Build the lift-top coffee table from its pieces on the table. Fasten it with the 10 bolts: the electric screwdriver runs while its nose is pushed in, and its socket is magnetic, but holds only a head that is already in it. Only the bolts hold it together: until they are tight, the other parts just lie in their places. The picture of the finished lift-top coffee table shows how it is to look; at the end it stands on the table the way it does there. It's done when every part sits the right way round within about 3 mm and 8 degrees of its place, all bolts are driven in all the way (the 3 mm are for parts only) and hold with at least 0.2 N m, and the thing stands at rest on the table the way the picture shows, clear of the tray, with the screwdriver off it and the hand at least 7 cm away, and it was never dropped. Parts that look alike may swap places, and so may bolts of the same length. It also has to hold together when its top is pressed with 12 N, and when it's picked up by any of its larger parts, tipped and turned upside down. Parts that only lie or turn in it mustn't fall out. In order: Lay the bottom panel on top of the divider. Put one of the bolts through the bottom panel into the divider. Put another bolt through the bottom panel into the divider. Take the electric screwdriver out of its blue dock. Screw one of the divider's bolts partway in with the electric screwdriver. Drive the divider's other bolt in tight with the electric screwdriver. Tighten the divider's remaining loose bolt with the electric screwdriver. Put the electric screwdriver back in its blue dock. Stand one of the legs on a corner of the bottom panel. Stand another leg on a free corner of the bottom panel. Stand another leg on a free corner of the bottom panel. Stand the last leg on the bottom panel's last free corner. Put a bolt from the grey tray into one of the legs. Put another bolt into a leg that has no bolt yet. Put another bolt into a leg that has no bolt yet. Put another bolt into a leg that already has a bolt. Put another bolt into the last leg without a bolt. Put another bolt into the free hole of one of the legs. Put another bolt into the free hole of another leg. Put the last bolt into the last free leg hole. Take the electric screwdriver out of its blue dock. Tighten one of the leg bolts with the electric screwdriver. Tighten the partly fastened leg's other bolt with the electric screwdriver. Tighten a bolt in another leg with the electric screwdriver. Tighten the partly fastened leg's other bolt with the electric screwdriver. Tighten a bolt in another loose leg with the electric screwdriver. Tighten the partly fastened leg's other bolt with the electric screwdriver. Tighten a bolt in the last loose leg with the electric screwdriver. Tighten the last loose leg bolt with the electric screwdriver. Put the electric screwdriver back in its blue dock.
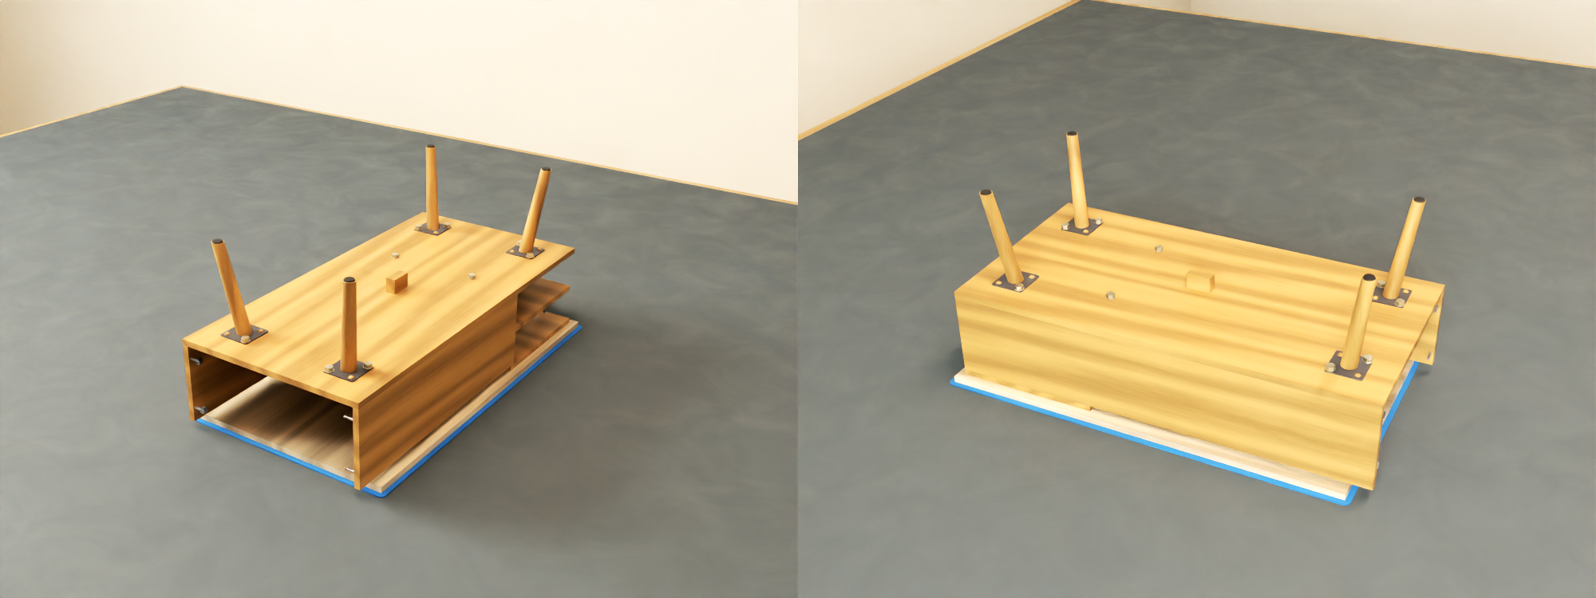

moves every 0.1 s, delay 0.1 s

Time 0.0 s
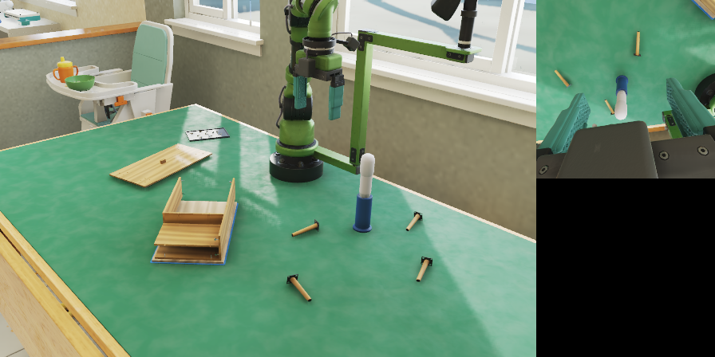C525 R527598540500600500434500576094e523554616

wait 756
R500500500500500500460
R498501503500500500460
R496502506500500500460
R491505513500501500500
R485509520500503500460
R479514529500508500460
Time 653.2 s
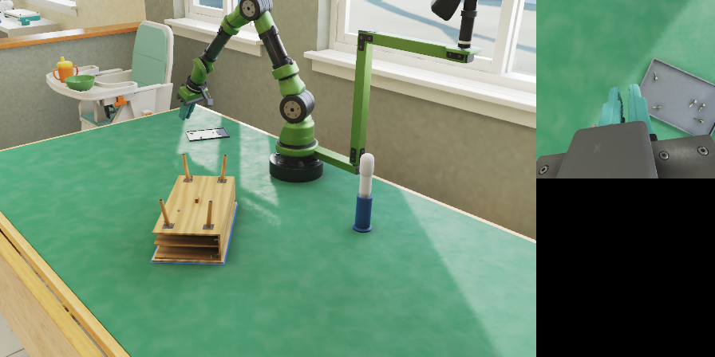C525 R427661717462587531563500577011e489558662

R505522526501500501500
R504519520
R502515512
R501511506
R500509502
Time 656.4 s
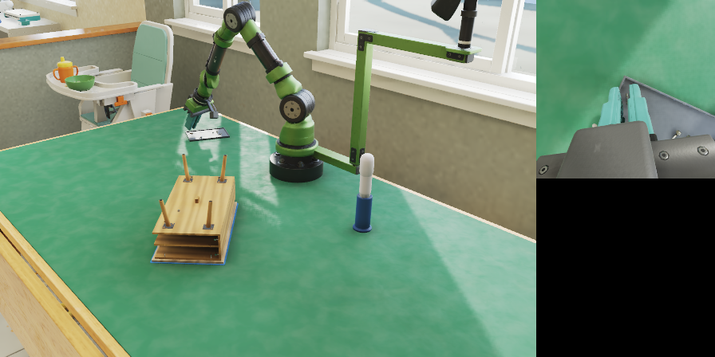C525 R429673728462587532563500577011e480565666

R500504500
R500505500
R500505500
R500505500
R500505500
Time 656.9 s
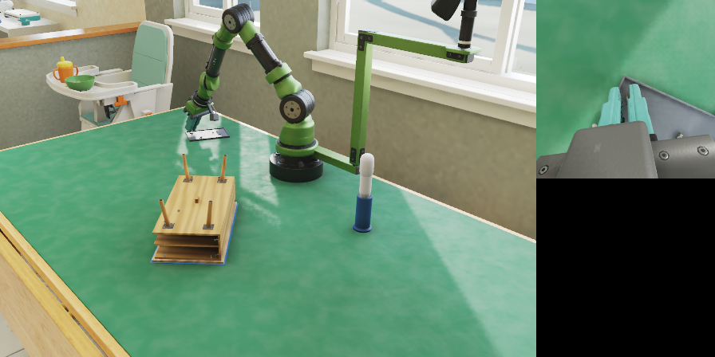C525 R429676728462587532563500577011e479567667

R500505500e494504498
R500504500
R500502499e496502496
hold
R500501499e495502496
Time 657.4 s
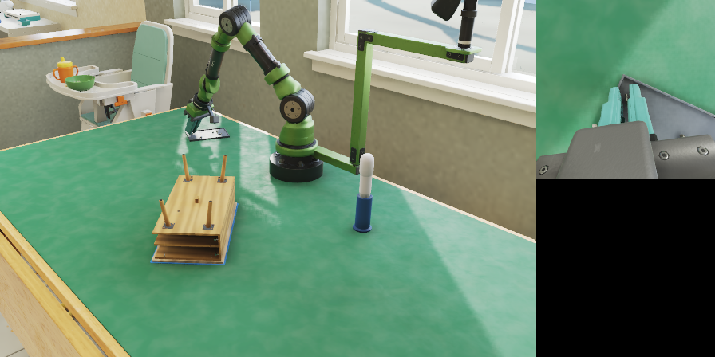C525 R429677728462587532563500577011e476568666

R500502500
Re496502497
hold
hold
hold
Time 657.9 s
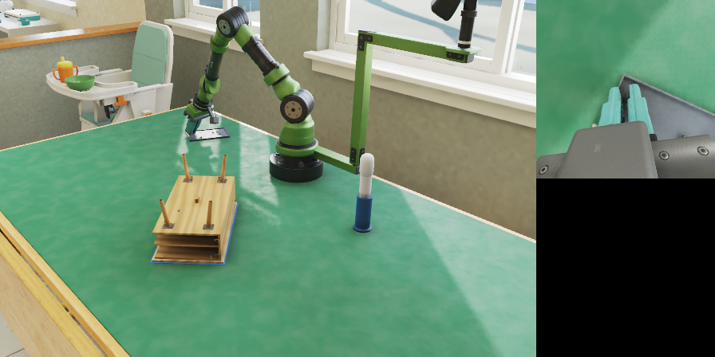C525 R429678728462587532563500577011e475569665

R500500500500500500489
hold
hold
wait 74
R500497500
R500494500e499499493
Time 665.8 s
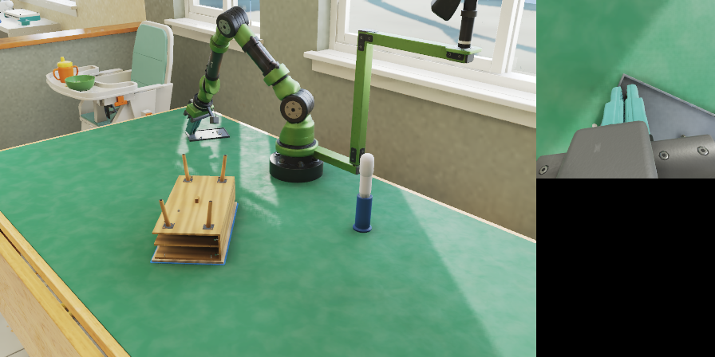C525 R429678728462587532563500577006e475569665

R499489499e498498487
R498484497
R493476491
R486469483500499500500
R481465475500498500500
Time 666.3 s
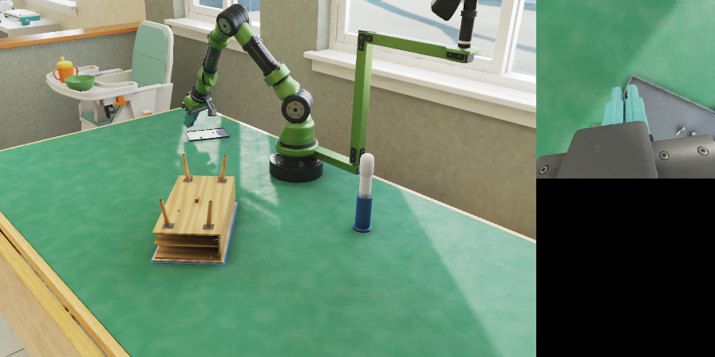C525 R426667724461587532563500578006e476565654

R479466469500497500500
R477472463499497500500
R477481457499496499500
R477489453500495499500
R478494452500495500500
